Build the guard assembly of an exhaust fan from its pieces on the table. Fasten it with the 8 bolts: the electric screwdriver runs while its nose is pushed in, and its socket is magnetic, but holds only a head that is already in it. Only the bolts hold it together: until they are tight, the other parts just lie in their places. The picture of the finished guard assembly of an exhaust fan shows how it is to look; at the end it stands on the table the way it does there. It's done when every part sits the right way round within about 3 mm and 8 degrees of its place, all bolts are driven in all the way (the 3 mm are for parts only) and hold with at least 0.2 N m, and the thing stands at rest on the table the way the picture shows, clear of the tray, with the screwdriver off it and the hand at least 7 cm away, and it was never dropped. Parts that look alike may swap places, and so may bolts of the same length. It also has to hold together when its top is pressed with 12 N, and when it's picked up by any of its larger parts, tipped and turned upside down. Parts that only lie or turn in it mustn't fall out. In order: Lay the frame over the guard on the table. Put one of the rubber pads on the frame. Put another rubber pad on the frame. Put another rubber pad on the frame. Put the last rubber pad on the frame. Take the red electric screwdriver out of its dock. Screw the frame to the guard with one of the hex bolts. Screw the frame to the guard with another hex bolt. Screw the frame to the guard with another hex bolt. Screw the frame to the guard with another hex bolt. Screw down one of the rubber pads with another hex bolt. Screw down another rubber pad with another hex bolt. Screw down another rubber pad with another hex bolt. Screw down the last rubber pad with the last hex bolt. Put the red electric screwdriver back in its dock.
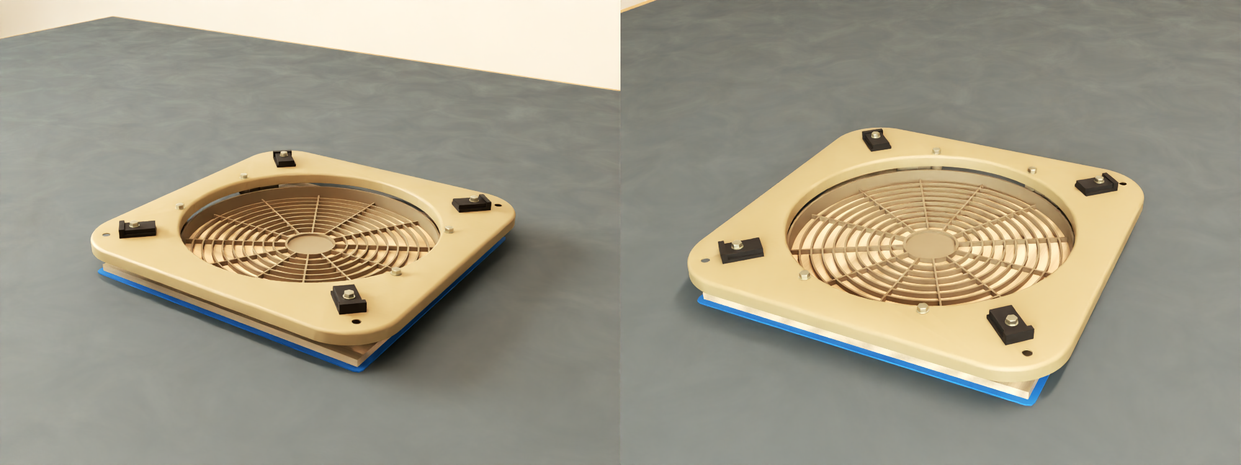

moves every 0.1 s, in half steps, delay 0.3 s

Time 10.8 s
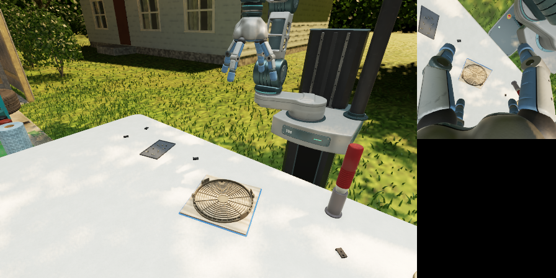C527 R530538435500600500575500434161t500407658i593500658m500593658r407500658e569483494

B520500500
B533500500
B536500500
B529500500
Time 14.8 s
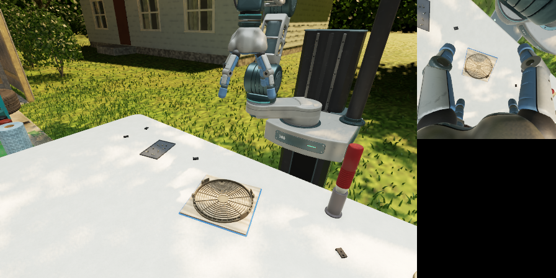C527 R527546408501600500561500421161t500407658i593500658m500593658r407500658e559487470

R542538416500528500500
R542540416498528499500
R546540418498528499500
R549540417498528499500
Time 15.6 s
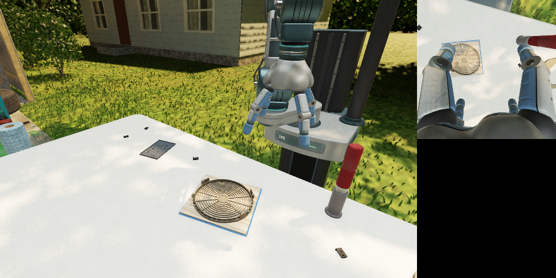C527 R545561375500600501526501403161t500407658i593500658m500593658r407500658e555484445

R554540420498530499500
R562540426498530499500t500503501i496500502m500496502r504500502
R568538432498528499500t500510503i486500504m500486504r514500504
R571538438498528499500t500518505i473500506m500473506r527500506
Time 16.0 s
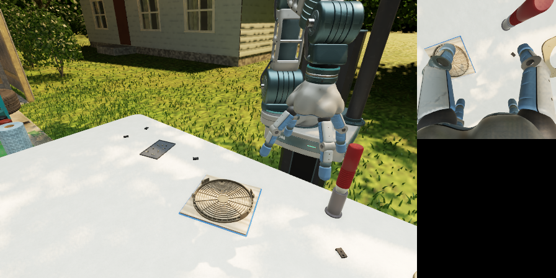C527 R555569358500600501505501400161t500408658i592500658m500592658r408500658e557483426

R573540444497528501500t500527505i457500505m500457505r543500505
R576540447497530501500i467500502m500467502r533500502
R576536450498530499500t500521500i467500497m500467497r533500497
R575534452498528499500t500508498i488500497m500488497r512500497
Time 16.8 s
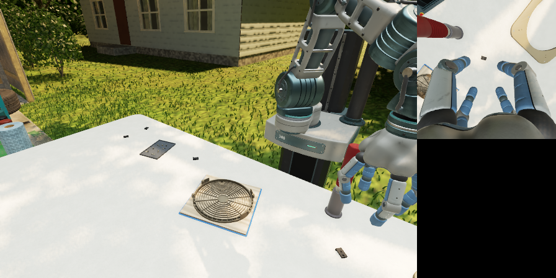C527 R584585333499600501463501407081t500443663i542500662m500542662r458500662e573487396

R576538450498528499500t500495500i509500499m500509499r491500499
R576538450498528499500t500493499i510500499m500510499r490500499
R581536450498528499500t500494500i506500500m500506500r495500500
R581536450497528501500t500496499i506500499m500506499r495500499
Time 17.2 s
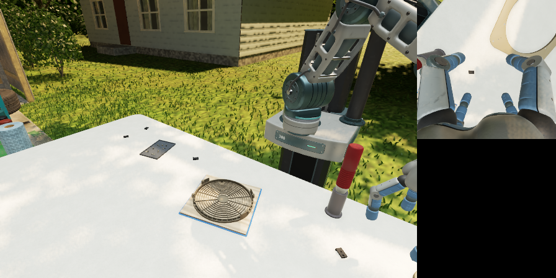C527 R600593323500600501445501417121t500429658i568500658m500568658r432500658e583492383

R581540450497528501500t500501500i501500500m500500499r500500499
R576540450498528499500t500502500i497500500m500497500r503500500
R570538453498524499500t500507501i489500501m500489501r511500501
R551538464498518499500t500501500i499500500m500500501r500500501
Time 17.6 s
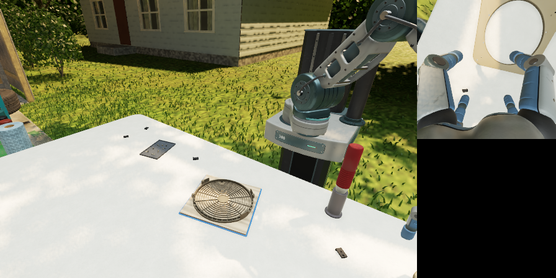C527 R619602311499600501427500432133t500424658i575500658m500575658r425500658e599503369

R529538479498512499500m500502500r498500500
R510530490
Rr497500499
hold
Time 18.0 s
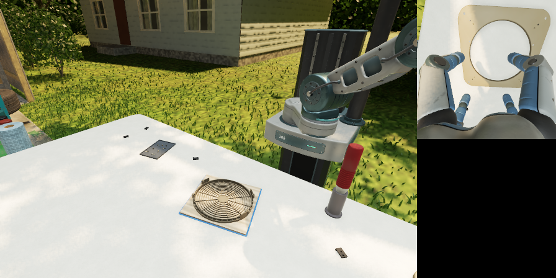C527 R632610303499600501417500445124t500428658i570500658m500570658r430500658e608513362

hold
hold
hold
hold
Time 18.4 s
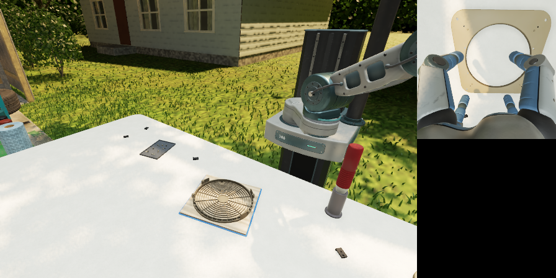C527 R633613302500600500416500446129t500426658i574500658m500574658r426500657e609514361

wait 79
R500502500
R506514489
R510532476500502500500
R514546465
R515552458499502502500
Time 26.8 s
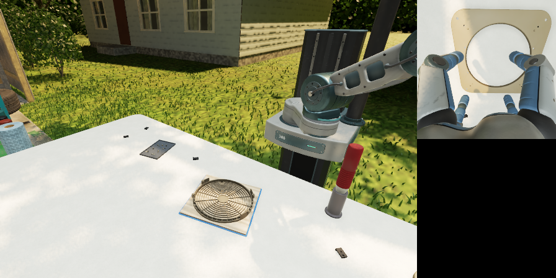C527 R633613302500600500416500445130t500426658i574500658m500574658r426500657e609514361

R512548468
R506542485
R500524496
hold
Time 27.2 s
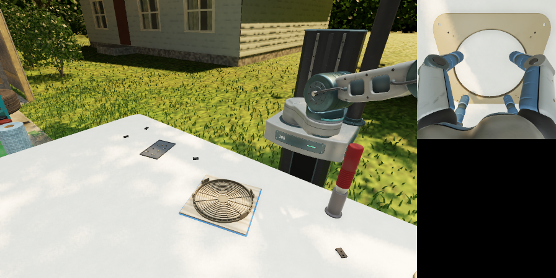C527 R636624294499600501416500446130t500426658i574500658m500574658r426500657e613528355

R500500500498500499500
hold
hold
hold
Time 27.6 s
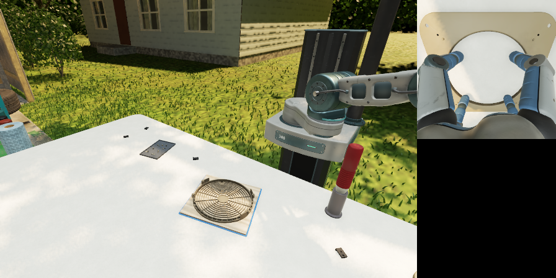C527 R636627293499600500415499447130t500426658i574500658m500574658r426500657e614530354

R500500500
R500504500
R502506501
R503508499
R503508499
R501508498
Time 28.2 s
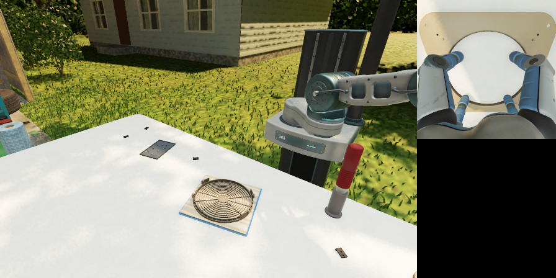C527 R636627293499600500415499447130t500426658i574500658m500574658r426500657e614530354

R500500500
hold
hold
hold
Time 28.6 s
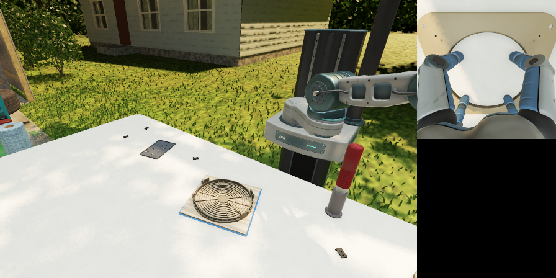C527 R637628293500600500416500446130t500426658i574500658m500574658r426500657e614531354

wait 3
Rt500496500i504500500m500504500r496500500
Rt500482499i516500500m500516500r484500500
Rt500479500i519500500m500519500r482500501
Rt500485500r485500500
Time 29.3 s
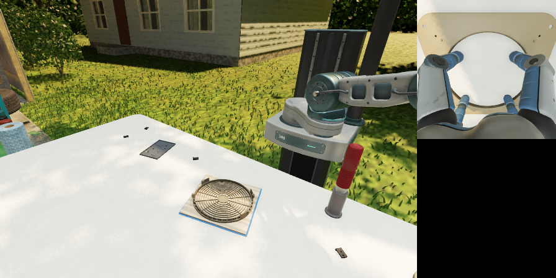C527 R637628293500600500415500447130t500426658i574500658m500574658r426500657e614531354

R502502501t500483496i513500498m500515497r483500497
Rt500481493i515500496m500518495r480500494
R502506501t500479491i518500494m500520493r477500492
Rt500477490i520500492m500523491r475500490
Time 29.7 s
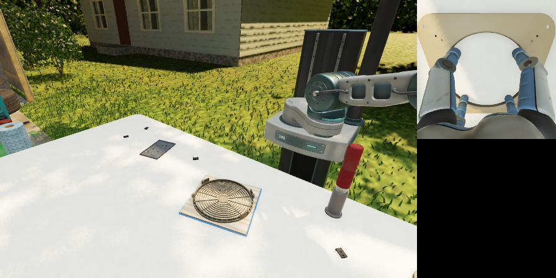C527 R637627293500600500415500447144t500417662i582500661m500580662r421500662e614530354

Rt500475488i522500490m500526489r472500488
Rt500473487i524500489m500528488r470500486
Rt500472485i526500488m500531486r467500484
Rt500470484i528500487m500533484r465500483
Rt500468483i530500486m500535483r462500481
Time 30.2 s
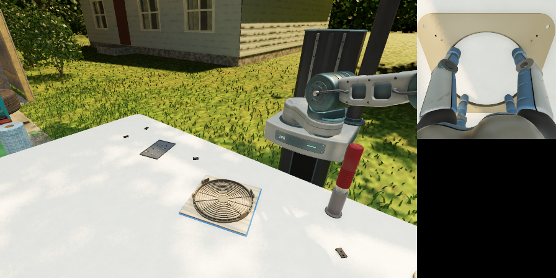C527 R637627293499600500415499447144t500417663i582500662m500580663r421500663e614530354

Rt500466482i532500484m500538481r460500479
Rt500465481i534500482m500540479r458500477
Rt500463480i536500481m500542477r456500475
Rt500462480i538500480m500544475r453500474
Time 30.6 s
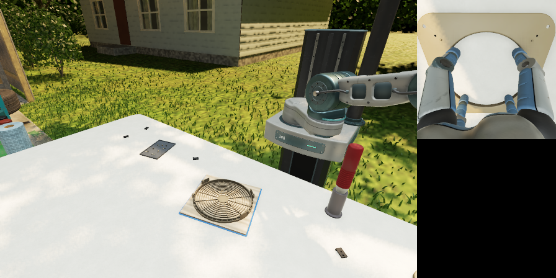C527 R637627293499600500415499447144t500417661i582500662m500580662r420500662e614530354

Rt500461479i539500479m500547474r451500472
Rt500459478i541500477m500549472r449500470
Rt500459477i543500475m500551470r448500468
Ri545500474m500552468r446500466
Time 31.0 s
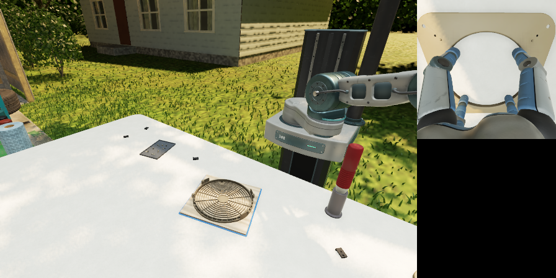C527 R637628293499600500415499447144t500417660i582500661m500580661r420500662e614530354

Ri546500472m500554466r446500465
Ri548500470m500554465
Ri549500468
R502492501i551500466
R502474501
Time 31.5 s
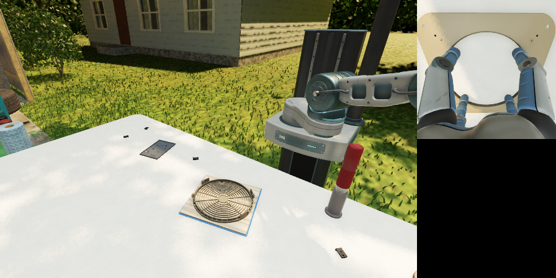C527 R637627293499600499415499447144t500417660i582500662m500580663r420500663e614530354

R487452507501496498500
R464440517501490498500
R439452526500484500500
R419474534500480500500
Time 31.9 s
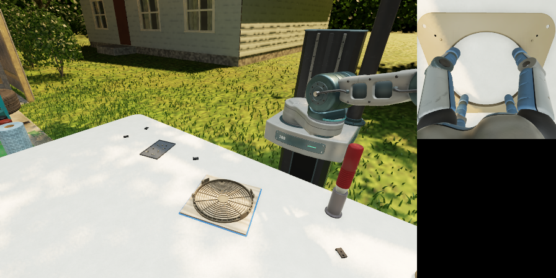C527 R636623294499600500416499446144t500417660i582500661m500580663r421500663e613527355

R409492540500476500500
R402498543500474500500i551500466
R401500545502476501500
R401500545503476499500t500459477
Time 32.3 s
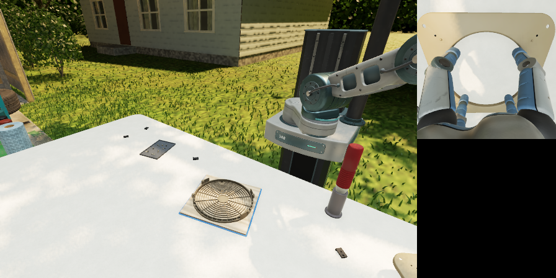C527 R621617300500600499425499434144t500416660i583500661m500580663r421500663e602514360

R402500543503476499500
R401500542502476501500
R403500541502476501500
R407500543502476501500
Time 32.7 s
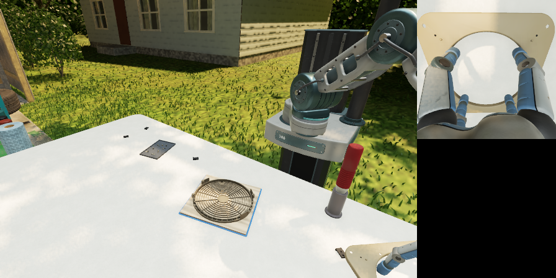C527 R600617309500600500438500421144t500416660i583500662m500579663r421500663e588507365

R409500544500476500500
R408500546500476500500
R405500547502476501500
R403500546502476501500
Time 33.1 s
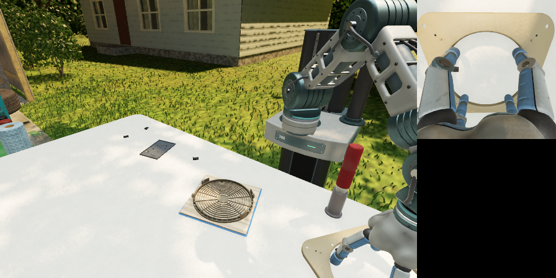C527 R581617318500600500454500411144t500416661i583500662m500579663r421500663e576502370

R409500551500476500500
R415500557500476500500
R424496566502476501500
R431494574502476501500
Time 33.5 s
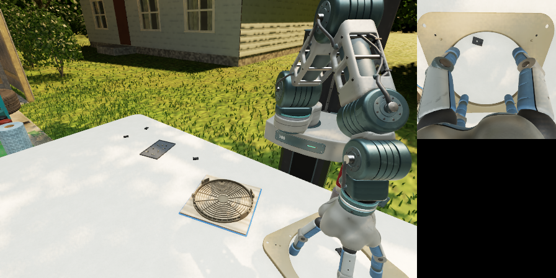C527 R563618326500600500469500405145t500416660i583500662m500579663r421500663e566500375

R434494578500476500500
R433496580500476500500
R434496578502478501500
R434496578502476501500
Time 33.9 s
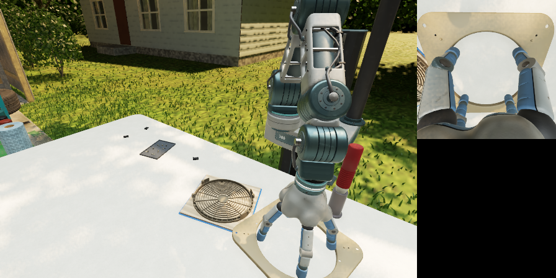C527 R546617342500600500489500401145t500416660i583500662m500579663r421500663e554495387

R434496578503476499500
R431496579501476498500
R433498580500476500500
R432500582500476500500
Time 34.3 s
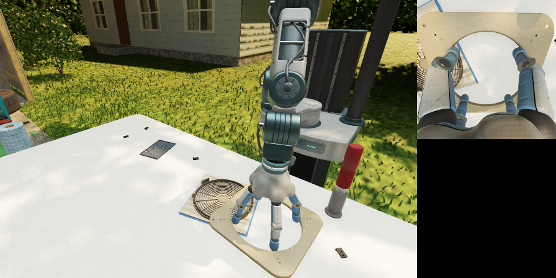C527 R532617358500600500507500400145t500416660i583500662m500579663r421500663e545492398

R436502577502478501500
R439500567502480501500
R454504553502484501500
R470514539500490500500
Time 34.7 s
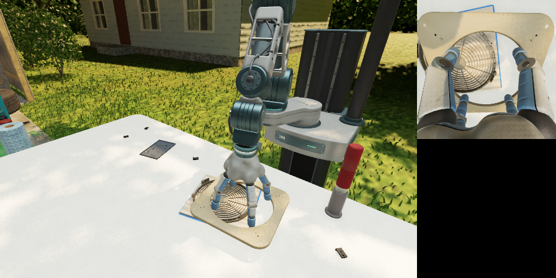C527 R518617375500600500525500403145t500416660i583500662m500579663r421500663e536491409

R486516522500496500500
hold
hold
hold
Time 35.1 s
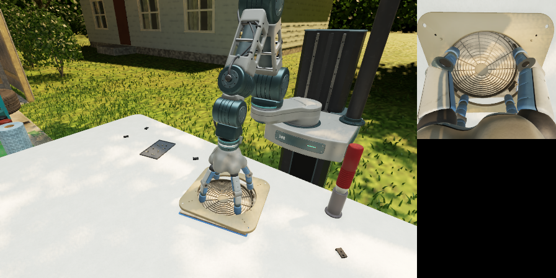C527 R511619383500600500534500406145t500416660i583500661m500579663r421500663e531492413

hold
hold
hold
hold
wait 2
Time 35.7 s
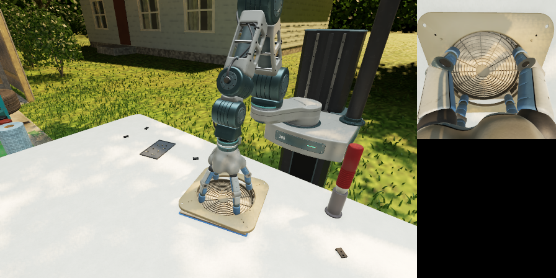C527 R511620383500600500533500406145t500416660i583500661m500579663r421500663e531492413

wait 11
R497498501500498500500
R490500506498494499500
R484500512499492497500
R488500510499494497500
hold
hold
hold
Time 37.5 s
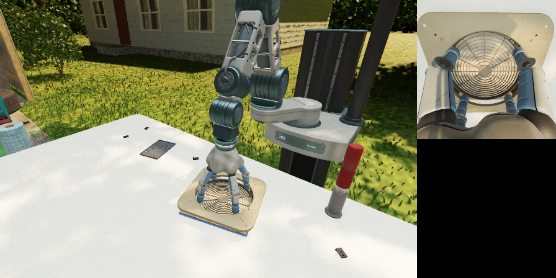C527 R509620385501600500537499407145t500416660i583500661m500579663r421500663e530492414

hold
hold
hold
hold
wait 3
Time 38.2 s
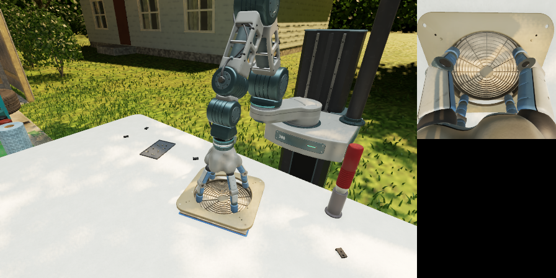C527 R508620385501600499538499407145t500416660i583500661m500579663r421500663e529492415

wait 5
R500498500498500499500
R499500502
R499504502
R500504500
R501504498
R500500500
hold
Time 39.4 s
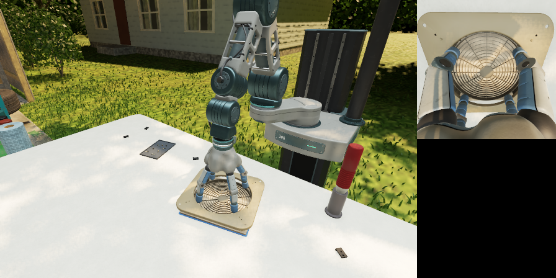C527 R508620385502600499537498407145t500415660i583500661m500579663r421500663e529492415

R500498500
hold
hold
hold
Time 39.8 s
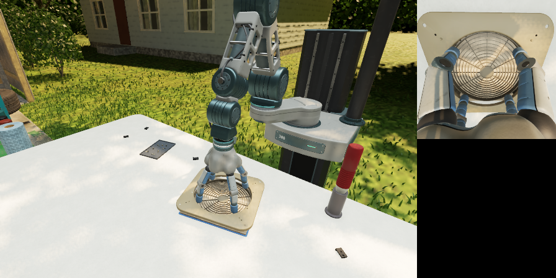C527 R508620385501600499537499407145t500415660i583500661m500579663r421500663e529492415

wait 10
R503500499
R505502498
R506502497
R506504497
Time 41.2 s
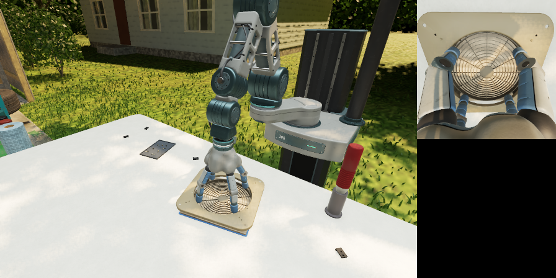C527 R508620385501600499537498407145t500415660i583500661m500579663r421500663e529492415

R505502498
R505502498
R506502497
R506504497
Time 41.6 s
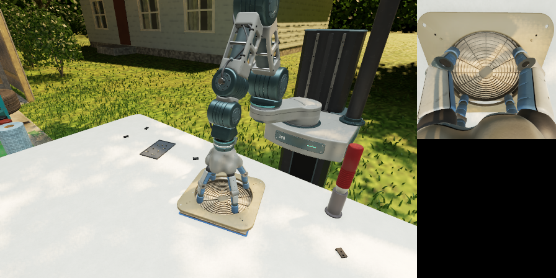C527 R509621385501600499537498407145t500415660i583500661m500579663r421500663e529492414

R505504498
R503504499
R501504498
R500502500
R500502500
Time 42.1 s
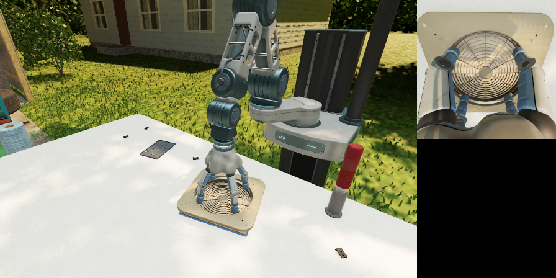C527 R509621385502600498537497407145t500415660i583500661m500579663r421500663e528493415

R500502500
hold
hold
hold
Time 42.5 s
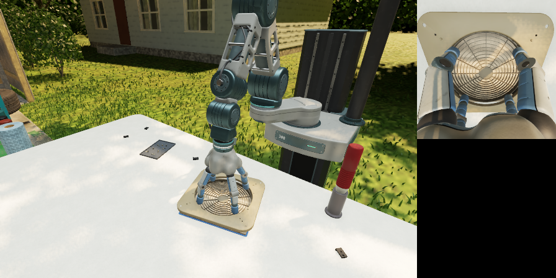C527 R509622385502600498538498407145t500415660i583500661m500579663r421500663e528493414

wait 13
Rt500492494i514500491m500518490r482500490
Rt500501497i502500495m500507494r493500494
Rt500504497i499500496m500503495r497500495
Rt500509499i493500498m500497497r503500497
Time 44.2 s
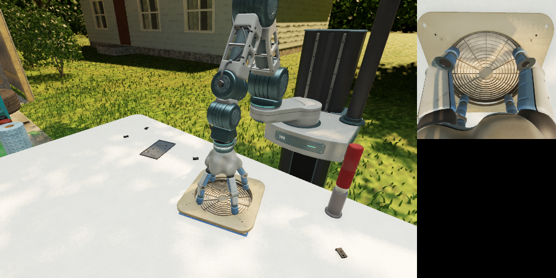C527 R509622385502600499538498407145t500415660i583500661m500579663r421500663e528493414

Rt500503501i497500501m500500499r499500500
Rt500506501i490500502m500492501r508500501
Rt500506501i490500501m500491501r509500501
Ri491500501
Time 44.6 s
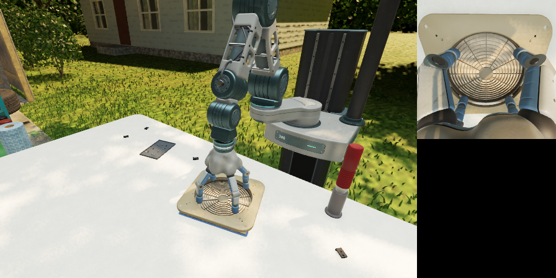C527 R509622385502600499538498407139t500421657i580500657m500579658r421500658e528493414

hold
Rt500504500i496500500m500495500r504500500
Ri496500500m500496500r504500500
Rt500496499i505500499m500506499r494500499
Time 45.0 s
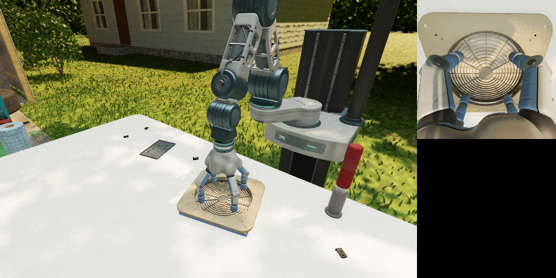C527 R509622385502600499538498407126t500427658i572500659m500571659r429500659e528493414

hold
Ri507500499
R500502500
Rr499500499
hold
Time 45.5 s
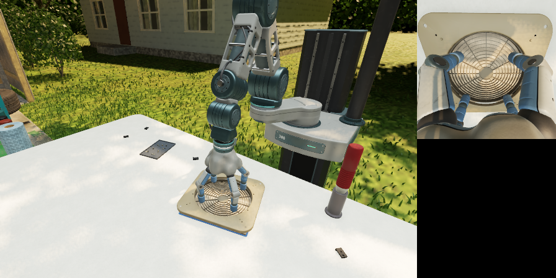C527 R509622385502600499538498407129t500425658i573500658m500573658r427500658e528493414

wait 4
R500496500
R500486500
R499474502
R501462503
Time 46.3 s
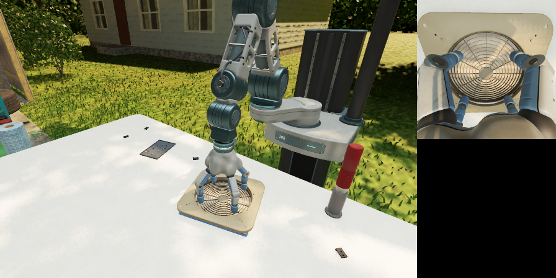C527 R509622385502600499538498407132t500425658i575500658m500575658r425500657e528493414

R502456501
R501460498
R502472496
R501486498
